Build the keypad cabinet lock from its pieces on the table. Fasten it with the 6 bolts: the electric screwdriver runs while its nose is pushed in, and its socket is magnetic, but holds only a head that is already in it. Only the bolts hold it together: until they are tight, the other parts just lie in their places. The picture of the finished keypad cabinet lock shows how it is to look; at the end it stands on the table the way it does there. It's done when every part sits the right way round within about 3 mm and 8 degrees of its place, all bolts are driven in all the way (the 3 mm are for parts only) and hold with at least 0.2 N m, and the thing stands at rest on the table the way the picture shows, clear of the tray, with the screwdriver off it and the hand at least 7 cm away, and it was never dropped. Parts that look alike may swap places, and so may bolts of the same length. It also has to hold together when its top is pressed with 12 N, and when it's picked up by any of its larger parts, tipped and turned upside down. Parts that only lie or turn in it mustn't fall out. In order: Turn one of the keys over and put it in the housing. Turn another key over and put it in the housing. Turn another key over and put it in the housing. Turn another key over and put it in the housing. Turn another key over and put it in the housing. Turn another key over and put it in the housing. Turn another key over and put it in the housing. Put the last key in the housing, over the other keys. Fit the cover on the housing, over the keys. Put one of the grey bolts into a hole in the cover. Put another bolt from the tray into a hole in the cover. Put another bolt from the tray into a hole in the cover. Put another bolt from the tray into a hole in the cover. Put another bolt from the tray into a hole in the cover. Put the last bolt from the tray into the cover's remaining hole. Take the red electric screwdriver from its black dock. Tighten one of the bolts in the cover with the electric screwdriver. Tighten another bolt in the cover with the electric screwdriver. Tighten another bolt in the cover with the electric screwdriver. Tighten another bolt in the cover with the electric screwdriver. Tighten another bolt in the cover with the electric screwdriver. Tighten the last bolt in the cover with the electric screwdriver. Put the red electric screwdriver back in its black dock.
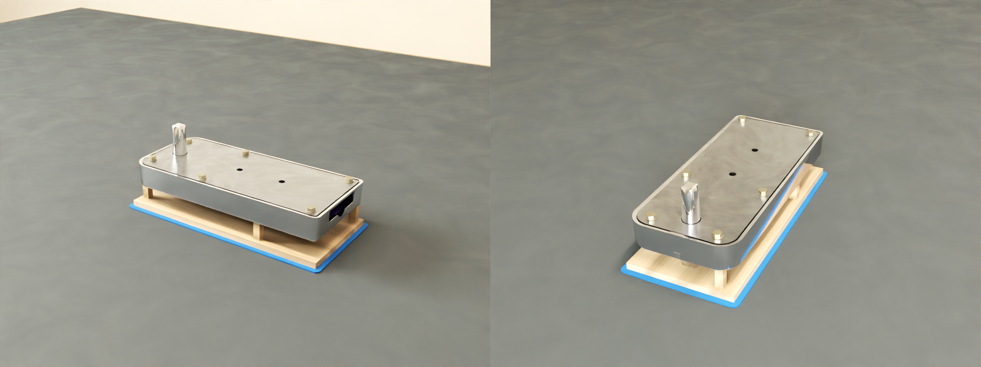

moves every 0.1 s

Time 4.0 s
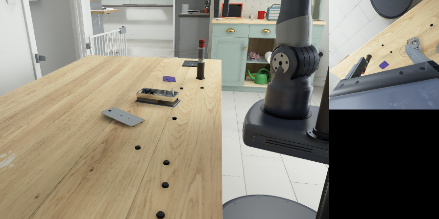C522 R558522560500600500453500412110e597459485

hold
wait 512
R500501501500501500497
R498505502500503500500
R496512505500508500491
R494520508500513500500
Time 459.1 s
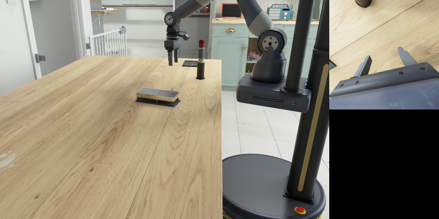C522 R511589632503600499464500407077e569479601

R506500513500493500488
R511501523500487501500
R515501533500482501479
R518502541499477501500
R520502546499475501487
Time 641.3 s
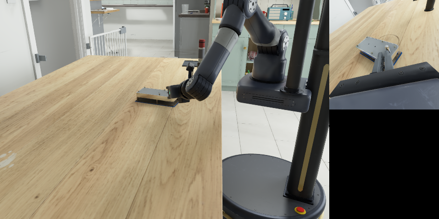C522 R506593523464536586592501538006e565508514

R502503503
hold
R501502503
hold
R500503503
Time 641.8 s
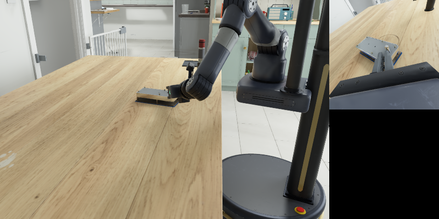C522 R506593523464537586592501538006e565507514

R501503503
hold
R501502502
hold
hold
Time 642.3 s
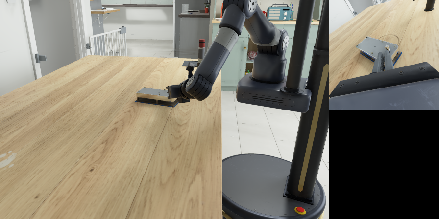C522 R506593523464537586592501538006e565508514

hold
hold
hold
hold
hold
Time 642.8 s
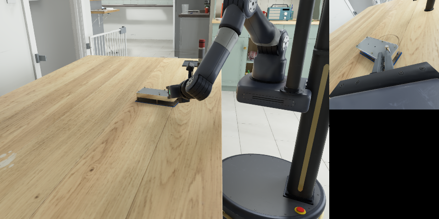C522 R506593523464537586592500538006e565508514

hold
hold
hold
hold
hold
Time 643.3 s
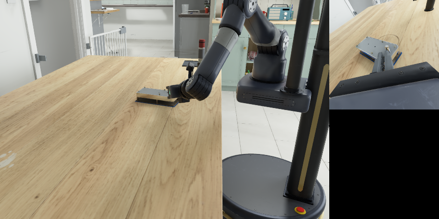C522 R506593523464537586592500538006e565508514

hold
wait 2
R501502503
hold
R501502504
R502502504
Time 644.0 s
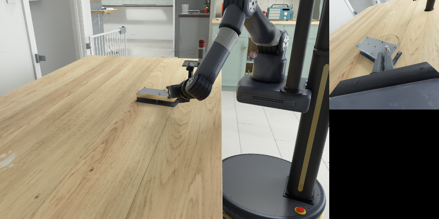C522 R506593523464537586592501538006e565507514

hold
R501502503
hold
R500500501
R500501501
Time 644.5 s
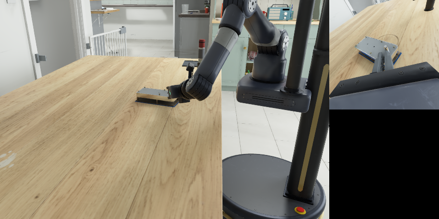C522 R506593524465537586593500538006e565507514

R501501501
R502501501
R502501502
R501502503
R501502503
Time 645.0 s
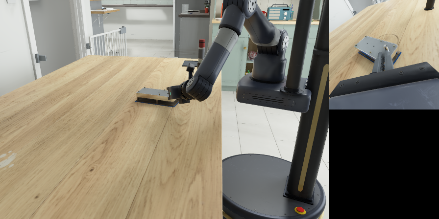C522 R507594524464537586592500538006e565508514

R500502503
R499502503
R499502502
R499502501
R500502501
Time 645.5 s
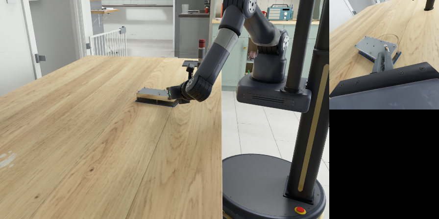C522 R506594524465537586593500538006e565508514

R501502501
hold
R501502502
hold
hold
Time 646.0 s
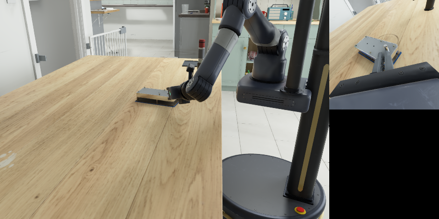C522 R506594524465537586593500538006e565508514

hold
hold
hold
hold
hold
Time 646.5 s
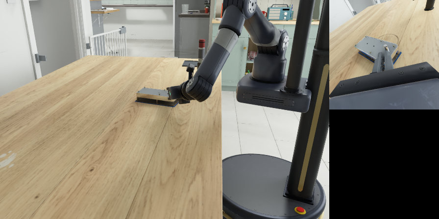C522 R506594524464537586592500538006e565508514

hold
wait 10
R500502502500500500504
hold
hold
R501501501499500499500
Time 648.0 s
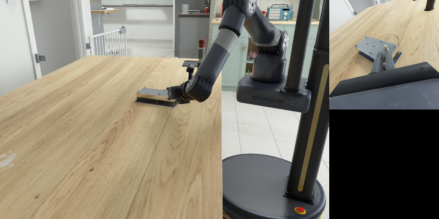C522 R506594524464536586592500538010e565508514

hold
hold
hold
hold
hold
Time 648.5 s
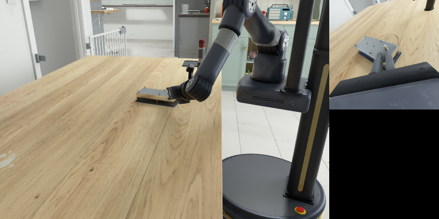C522 R506594524465537586592500538010e565508514

hold
hold
hold
hold
hold
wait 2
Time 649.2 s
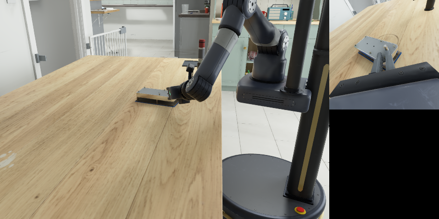C522 R506594524465537586592500538010e565508514

hold
hold
hold
hold
hold
hold
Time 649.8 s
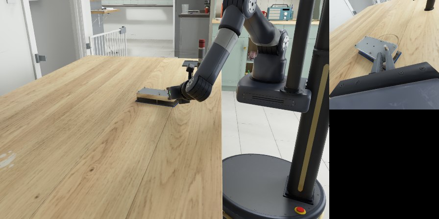C522 R506594524465537586592500538010e565508514

hold
hold
hold
hold
hold
hold
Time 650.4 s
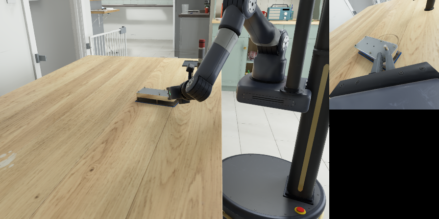C522 R506594524465537586592500538010e565508514

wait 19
R501499501
R501496501
R500491501
R500486501
R501481502499501500500
